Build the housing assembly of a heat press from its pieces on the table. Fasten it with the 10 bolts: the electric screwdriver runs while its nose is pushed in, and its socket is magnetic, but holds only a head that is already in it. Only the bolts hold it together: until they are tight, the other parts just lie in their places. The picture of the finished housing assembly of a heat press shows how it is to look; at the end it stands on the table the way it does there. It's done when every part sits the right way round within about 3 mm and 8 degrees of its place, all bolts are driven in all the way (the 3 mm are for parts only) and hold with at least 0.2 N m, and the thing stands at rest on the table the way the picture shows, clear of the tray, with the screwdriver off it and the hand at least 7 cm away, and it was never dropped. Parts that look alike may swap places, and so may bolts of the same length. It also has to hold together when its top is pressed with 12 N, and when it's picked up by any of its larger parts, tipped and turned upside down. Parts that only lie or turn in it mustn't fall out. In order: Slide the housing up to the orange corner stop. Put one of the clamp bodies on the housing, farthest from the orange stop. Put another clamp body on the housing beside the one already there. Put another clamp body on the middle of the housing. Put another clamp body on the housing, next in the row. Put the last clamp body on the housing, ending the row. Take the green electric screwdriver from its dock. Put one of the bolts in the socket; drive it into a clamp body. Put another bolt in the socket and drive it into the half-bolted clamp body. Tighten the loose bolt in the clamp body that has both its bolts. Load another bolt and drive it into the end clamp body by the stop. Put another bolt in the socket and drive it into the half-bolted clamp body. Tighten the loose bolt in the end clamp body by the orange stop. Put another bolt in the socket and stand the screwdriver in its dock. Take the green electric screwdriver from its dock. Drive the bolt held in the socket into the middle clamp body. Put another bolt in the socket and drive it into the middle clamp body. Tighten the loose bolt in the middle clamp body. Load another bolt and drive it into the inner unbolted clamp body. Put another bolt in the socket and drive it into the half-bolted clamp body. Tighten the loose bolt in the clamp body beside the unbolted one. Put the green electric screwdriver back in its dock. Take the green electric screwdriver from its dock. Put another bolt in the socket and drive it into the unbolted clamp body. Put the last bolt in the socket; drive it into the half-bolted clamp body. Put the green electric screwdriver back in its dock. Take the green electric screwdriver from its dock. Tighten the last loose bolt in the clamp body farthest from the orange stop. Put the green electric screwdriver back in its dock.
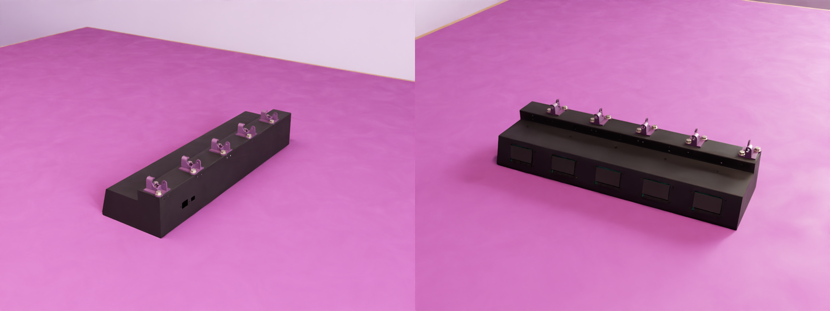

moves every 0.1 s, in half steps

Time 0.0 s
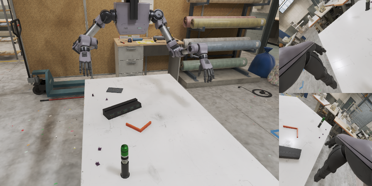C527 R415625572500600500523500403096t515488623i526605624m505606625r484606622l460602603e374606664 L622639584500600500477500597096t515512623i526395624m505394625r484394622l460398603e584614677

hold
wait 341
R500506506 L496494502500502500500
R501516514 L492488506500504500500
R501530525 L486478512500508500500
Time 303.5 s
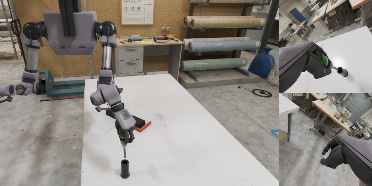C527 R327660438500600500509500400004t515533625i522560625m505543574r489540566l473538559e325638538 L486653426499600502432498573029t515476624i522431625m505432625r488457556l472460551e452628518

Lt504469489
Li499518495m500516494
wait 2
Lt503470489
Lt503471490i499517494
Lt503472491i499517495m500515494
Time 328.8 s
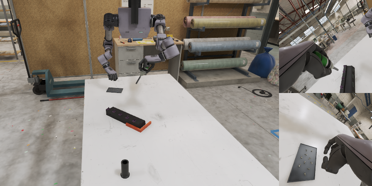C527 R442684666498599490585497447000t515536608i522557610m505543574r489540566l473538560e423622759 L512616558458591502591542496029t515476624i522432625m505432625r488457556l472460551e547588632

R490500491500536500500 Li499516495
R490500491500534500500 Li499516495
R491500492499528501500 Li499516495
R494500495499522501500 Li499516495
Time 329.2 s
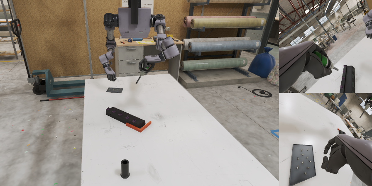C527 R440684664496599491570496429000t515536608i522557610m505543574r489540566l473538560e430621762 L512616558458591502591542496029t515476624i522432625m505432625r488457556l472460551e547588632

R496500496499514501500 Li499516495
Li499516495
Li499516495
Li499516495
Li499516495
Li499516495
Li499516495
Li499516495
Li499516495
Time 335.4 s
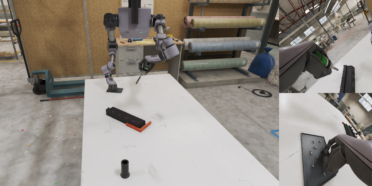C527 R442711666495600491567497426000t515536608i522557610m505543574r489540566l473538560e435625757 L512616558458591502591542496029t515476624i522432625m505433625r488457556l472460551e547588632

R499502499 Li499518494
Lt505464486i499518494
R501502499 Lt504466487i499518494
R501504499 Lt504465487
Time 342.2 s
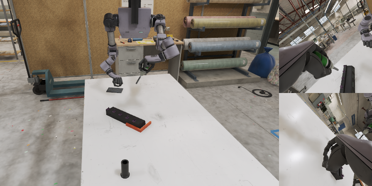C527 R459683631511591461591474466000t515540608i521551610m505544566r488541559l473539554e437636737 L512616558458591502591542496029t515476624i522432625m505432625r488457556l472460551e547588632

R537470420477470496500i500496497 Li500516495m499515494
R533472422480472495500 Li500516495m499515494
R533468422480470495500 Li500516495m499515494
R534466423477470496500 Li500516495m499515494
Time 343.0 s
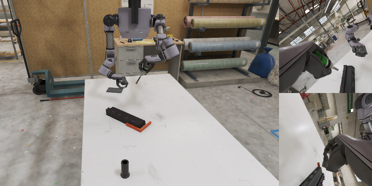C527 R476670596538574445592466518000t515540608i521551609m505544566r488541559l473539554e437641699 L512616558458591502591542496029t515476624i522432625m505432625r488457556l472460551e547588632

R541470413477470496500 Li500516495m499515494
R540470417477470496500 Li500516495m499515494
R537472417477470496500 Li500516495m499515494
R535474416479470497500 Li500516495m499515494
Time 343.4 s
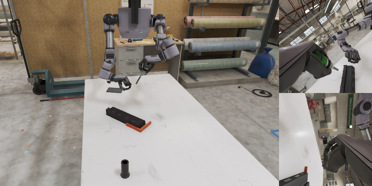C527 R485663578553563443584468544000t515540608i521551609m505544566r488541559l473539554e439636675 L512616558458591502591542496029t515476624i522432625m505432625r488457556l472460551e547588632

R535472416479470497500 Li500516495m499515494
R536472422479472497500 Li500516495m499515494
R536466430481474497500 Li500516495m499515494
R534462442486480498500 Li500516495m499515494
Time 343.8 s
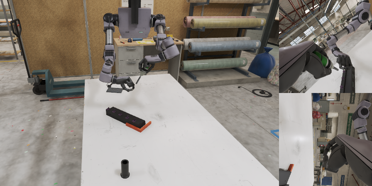C527 R493656562567553447572474565000t515540608i521551609m505544566r488541559l473539554e441621650 L512616558458591502591542496029t515476624i522432625m505433625r488457556l472460551e547588632

R528462460490488499500 Li500516495m499515494
R520464481494494500500 Li500516495m499515494
R512472492 Li500516495m499515494
R508480497 Li500516495m499515494
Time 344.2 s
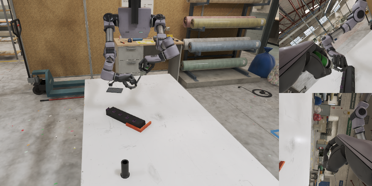C527 R497649558569550448569477569000t515540608i521551609m505544566r488541559l473539554e444613643 L512616558458591502591542496029t515476624i522432625m505433625r488457556l472460551e547588632

R504488498 Li500516495m499515494
Li500516495m499515494
Li500516495m499515494
Li500516495m499515494
Li500516495m499515494
Li500516495m499515494
Li500516495m499515494
Li500516495m499515494
Li500516495m499515494
Li500516495m499515494
Li500516495m499515494
Li500516495m499515494
Li500516495m499515494
Li500516495m499515494
Li500516495m499515494
Li500516495m499515494
Li500516495m499515494
Li500516495m499515494
Li500516495m499515494
Li500516495m499515494
Li500516495m499515494
Li500516495m499515494
Li500516495m499515494
Rt502504499 Li500516495m499515494
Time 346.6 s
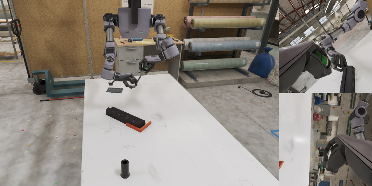C527 R498648558569551448569477568000t515540608i521551609m505544566r488541559l473539554e444613643 L512616558458591502591542496029t515476624i522432625m505433625r488457556l472460551e547588632

Li500516495m499515494
Li500516495m499515494
Rt501503499 Li500516495m499515494
Li500516495m499515494
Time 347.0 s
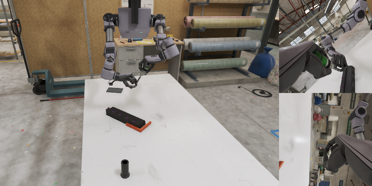C527 R498648558569551448569477568000t515540608i521551610m505544566r488541559l473539554e444613643 L512616558458591502591542496029t515476624i522432625m505433625r488457556l472460551e547588632

Li500516495m499515494
Li500516495m499515494
Li500516495m499515494
Li500516495m499515494
Li500516495m499515494
Li500516495m499515494
Li500516495m499515494
Li500516495m499515494
Li500516495m499515494
Li500516495m499515494
Li500516495m499515494
Ri500495497 Li500516495m499515494
R499496499 Li500516495m499515494
R499492499 Li500516495m499515494
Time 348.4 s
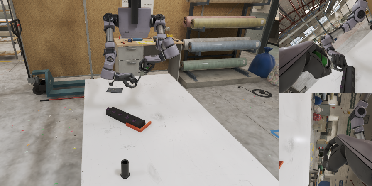C527 R497647558569551448569477568000t515540608i521551610m505544566r488541559l473539554e444613643 L512616558458591502591542496029t515476624i522432625m505433625r488457556l472460551e547588632

R500490497 Li500516495m499515494
R500488497 Li500516495m499515494
R501488499 Li500516495m499515494
R501492501 Li500516495m499515494
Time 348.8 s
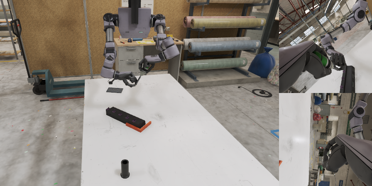C527 R498645557569551448569477568000t515540608i521551610m505544566r488541559l473539554e444613643 L512616558458591502591542496029t515476624i522432625m505433625r488457556l472460551e547588632

Li500516495m499515494
R503496500 Li500516495m499515494
R504496501 Li500516495m499515494
Li500516495m499515494
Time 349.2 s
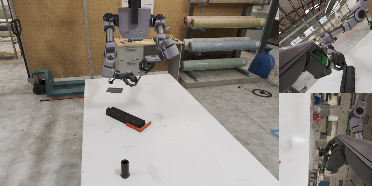C527 R498644558569551448569477568000t515540608i521551610m505544566r488541559l473539554e445613643 L512616558458591502591542496029t515476624i522432625m505432625r488457556l472460551e547588632

R501498501 Li500516495m499515494
R501496499 Li500516495m499515494
R501496499 Li500516495m499515494
R503496500 Li500516495m499515494
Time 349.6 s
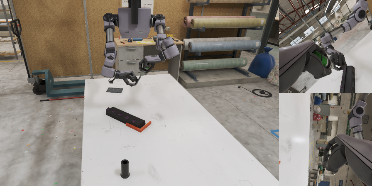C527 R498644558569551448569477568000t515540608i521551610m505544566r488541559l473539554e445613644 L512616558458591502591542496029t515476624i522432625m505433625r488457556l472460551e547588632

R503496500 Li500516495m499515494
R503496500 Lt504465487i500517495m499516493
R499498499 Lt504464486i500518494m499517493
Li500518494m499517493
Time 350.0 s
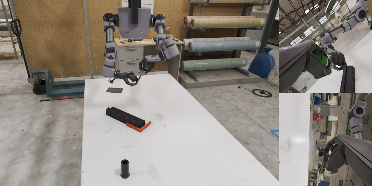C527 R499643558569550448569477568000t515540608i521551610m505544566r488541559l473539554e445614644 L512616558458591502591542496029t515476624i522432625m505433625r488457556l472460551e548588632

Li500518494m499517493
R500500500 Li500517495m499517493
Li500517495m499517493
Li500517495m499517493
Lt504466487i500517495m499516493
Lt504467488i500516495m499516494
Lt504468488i500516495m499515494
Lt504468489i500516496m499515494
L499496499i500516496m499515494
Li500516495m499515494
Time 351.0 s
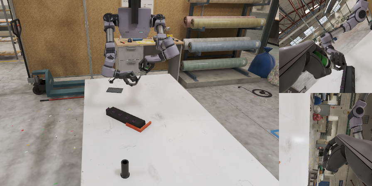C527 R498644558569551448569477568000t515540608i521551610m505544566r488541559l473539554e445614644 L511616558458591502591542496029t515476624i522432626m505432625r488457556l472460551e547588632

L501498499t503469489i500515495m499515494
L501500501500498500500t503471490i500515495m499514494
L502500504501496499500i500514496m499514495
L499500501503496500500t504467488i500516495m499515494
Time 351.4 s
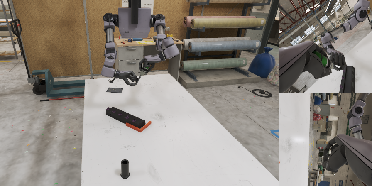C527 R498644558569551448569477568000t515540608i521551610m505544566r488541559l473539554e445614644 L512616559458591502591542498029t514476624i522432625m505432625r488457556l472460551e547590633

L497498500503496500500t504465487i500517495m499517493
L497496497503496500500i500517495m499517493
L497498497503494500500t504466487i500517495m499516493
L500498497503492500500t504467488i500516495m499516494
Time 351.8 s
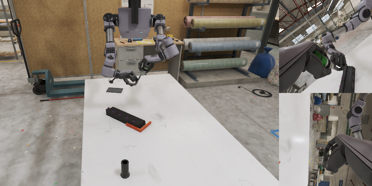C527 R498644558569551448569477568000t515540608i521551610m505544566r488541559l473539554e445614644 L511616558458591502591542503029t514476624i522432625m505432625r488457556l472460551e547591633

L500500497504490498500t504468489i500516496m499515494
L501500499506490500500i500516496m499515494
L500500500507488501500t504469489i500515495m499515494
L500500500507486501500t504470489i500515495m499514494
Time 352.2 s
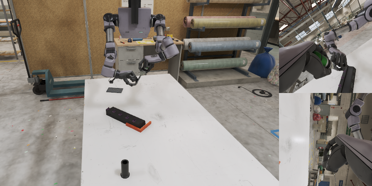C527 R498644558569551448569477568000t515540608i521551610m505544566r488541559l473539554e445614644 L511616558458591503590541512029t514476624i522432625m505432625r488457556l472460551e547594635

L499502499508482500500t504471491i500514496m499514495
L499500499511476499500t504468489i500515496m499515494
L500500500514472499500t505464486i500518495m499517493
L500500500516470501500i500518494
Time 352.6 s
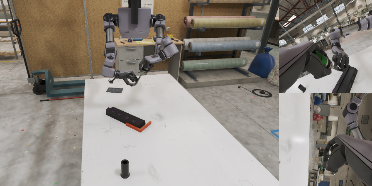C527 R498644558569551448569477568000t516540608i521551610m505544566r488541559l473539554e445614644 L511616558458591504586539532029t515476624i522432625m505432625r488457556l472460551e546600638

L499500499517470499500i500518495m499517493
L499498499517468499500t504465487i500517495m499517493
L499498499517468499500i500517495m499517493
L499502499515468498500t504466487i500517494m499516493
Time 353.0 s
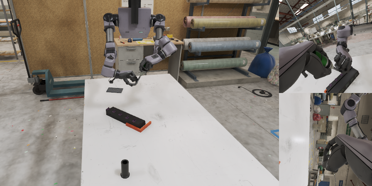C527 R498644558569551448569477568000t516540608i521551610m505544566r488541559l473539554e445614644 L511616558457590505576533557029t514476624i522432625m505432625r488457556l472460551e544606642

L501502499515466498500t505467488i500516495m499516493
L500500500517468499500i500516495m499516493
L500500500517468499500t505465487i500517495m499517493
L499498499517468499500i500517495m499517493
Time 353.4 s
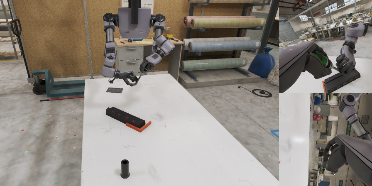C527 R498644558569550448569477568000t515540608i521551610m505544566r488541559l473539554e445614644 L511616558456590506559524577029t515476624i522432625m505432625r488457556l472460551e539610646

L499500499514470499500t505464486i500517495m499517493
L501498499513472498500i500517495m499517493
L500498500513476498500t505465487i500517495m499517493
L499498499508484500500i500517495m499517493
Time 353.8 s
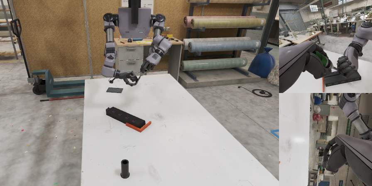C527 R498643558569551448569477568000t515540608i521551610m505544566r488541559l473539554e445614644 L511616558456589506543515589029t515476624i522432625m505432625r488457556l472460551e535612648

Li500517495m499517493
L501498499t504467488i500517495m499516493
Lt504468488i500516495m499516493
Lt504466487i500517495m499516493
Li500517495m499516493
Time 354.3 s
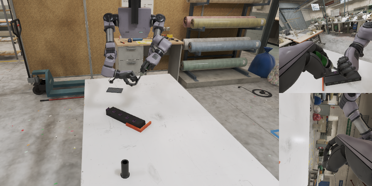C527 R498643558569551448569477568000t515540608i521551610m505544566r488541559l473539554e445614644 L511616558455589506542515590029t515476624i522432625m505432625r488457556l472460551e534612648

Lt505465487i500517495m499517493
Li500517495m499517493
L501496499i500517495m499517493
L503494500t504467488i500517495m499516493
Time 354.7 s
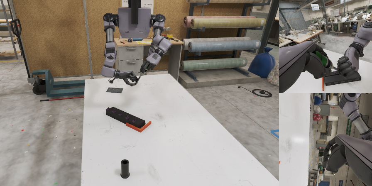C527 R498643558569550448569477568000t515540608i521551610m505544566r488541559l473539554e445614644 L511616558455589506542515590029t515476624i522432625m505432625r488457556l472460551e534612648

L503492500t504468488i500516495m499516493
L503492500t504468489i500516495m499515494
Lt505466488i500517495m499516494
Lt505466487i500517495m499517493
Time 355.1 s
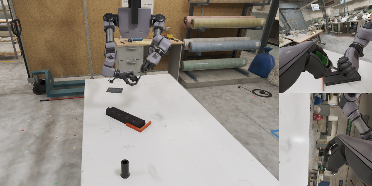C527 R499643558569550448569477568000t515540608i521551610m505544566r488541559l473539554e445614644 L511616558455589506542515590029t515476624i522432625m505432626r488457556l472460551e534611648

Li500517495m499516493
Lt504468488i500516495m499516493
Lt504467488i500516495m499516493
Li500517495m499516493
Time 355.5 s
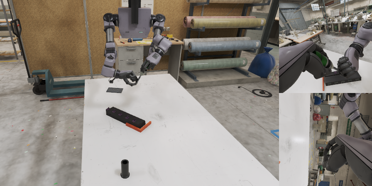C527 R498643558569551448569477568000t515540608i521551610m505544566r488541559l473539554e445614644 L511616558455589506542515590029t515476624i522432625m505432626r488457556l472460551e534611648

L500496500i500517495m499516493
Rt501504498 Lt504468488i500516495m499516493
Rt501505498i500496498m500500499r500501499l500501499 L500498500t504467488i500517495m499516493
Rt501504498i500497498m500500498r500501498 Li500517495m499516493
Rt501503499l500501499 Li500517495m499517493
R501500499i500498499 Li500517495m499516493
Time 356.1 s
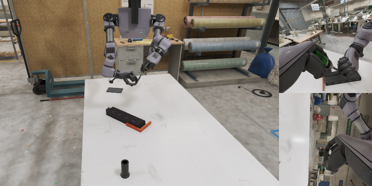C527 R498644558569551448569477568000t515542608i521549609m505544565r488542557l472540552e445614644 L511615558456589506542515590029t515476624i522432625m505432626r488457556l472460551e534611648

Rt501502499m500500501r500500501 Lt504468488i500516495m499516493
R500502500m500500502r500499502l500499501 Li500516495m499516493
R499504499m500499503l500499502 Lt504467488i500517495m499516493
R496508499i500499499r500499502 Li500517495m499517493
R494510497m500500502l500499502 Li500517495m499517493
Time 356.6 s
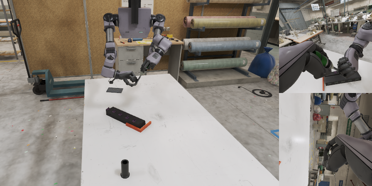C527 R498645558569550448569477568000t515542608i521549609m505544567r488541559l473539554e445613643 L511615558456589506542515590029t514476624i522432625m505432626r488457556l472460551e534611648

R493514499t501501500r500500502 Lt505468488i500516495m499516493
R492518500m500500501 Lt504469489i500516495m499516493
R487524502m500500501r500500501 Lt505468488i500516495m499516493
R483528501l500500501 Lt504466488i500517495m499517493
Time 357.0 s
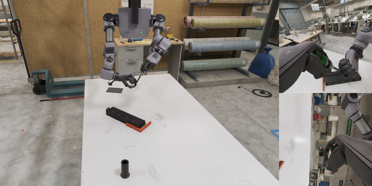C527 R496649558569551448569477568000t515542608i521549609m505544569r488541561l473538555e443613643 L511615558455589506542515590029t515476624i522432625m505432626r488457556l472460551e534611648

R482528500m500500501 Li500517495m499517493
R484526499 Lt504466487i500517495m499517493
R490522502r500500501 Lt504468488i500516495m499516493
R493518502 Lt504469489i500516495m499516493
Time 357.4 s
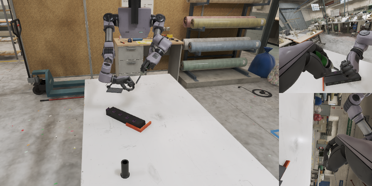C527 R493654558569550448569477568000t515542608i521549609m505544570r489541562l473538556e441612642 L511615558455589506542515590029t515476624i522432625m505432626r488457556l472460551e534611648

R494512500 Lt505467488i500517495m499516493
Li500517495m499517493
Li500517495m499517493
Li500517495m499517493
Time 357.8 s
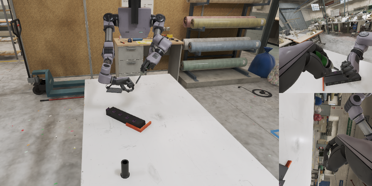C527 R492656558569550448569477568000t515542608i521549609m505544570r489541562l473538556e441612641 L511615558455589506542515590029t515476624i522432625m505432626r488457556l472460551e534611648

Li500517495m499516493
Lt504467488i500517495m499516493
Li500517495m499516493
Li500517495m499516493
Li500517495m499516493
Li500517495m499516493
Li500517495m499516493
Li500517495m499516493
Li500517495m499516493
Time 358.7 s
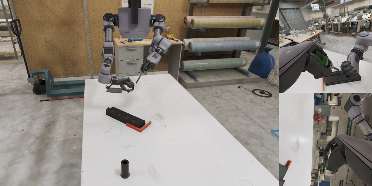C527 R492656558569551448569477568000t515542608i521549609m505544570r489541562l473538556e441612641 L511615558455589506542515590029t515476624i522432625m505432626r488457556l472460551e534611648

Li500517495m499516493
Li500517495m499516493
Li500517495m499516493
Li500517495m499516493
Li500517495m499516493
Li500517495m499516493
Li500517495m499516493
Li500517495m499517493
Li500517495m499517493
Lt503467488i500517495m499516493
Li500517495m499516493
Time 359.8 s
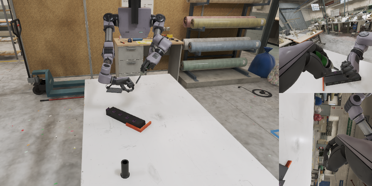C527 R492656558569551448569477568000t515542608i521549609m505544570r489541562l473538556e441612641 L511615558455589506542515590029t514476624i522432625m505432626r488457556l472460551e534611648

Li500517495m499516493
Lt504468489i500516495m499516493
Lt505469489i500516495m499516493
Li500515495m499516493
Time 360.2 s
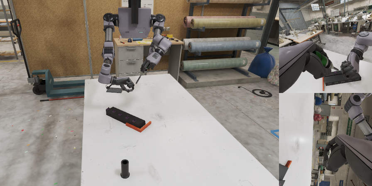C527 R492656558569551448569477568000t515542608i521549609m505544570r489541562l473538556e441612641 L511615558455589506542515590029t514476624i522432625m505432626r488457556l472460551e534611648

Lt504470490i500515496m499515494
Lt504467488i500517495m499517493
Lt504465487i500518495
Li500518495m499517493
Lt504467488i500517495m499517493
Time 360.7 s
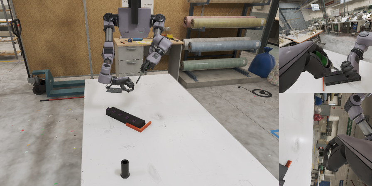C527 R492656558569551448569477568000t515542608i521549609m505544570r489541562l473538556e441612641 L511615558455589506542515590029t514476624i522432626m505432626r488457556l472460551e534611648

Lt505468489i500516495m499516493
Lt504470489i500515495m499516493
Lt504470490i500515496m499515494
Lt504469489i500515495m499515493
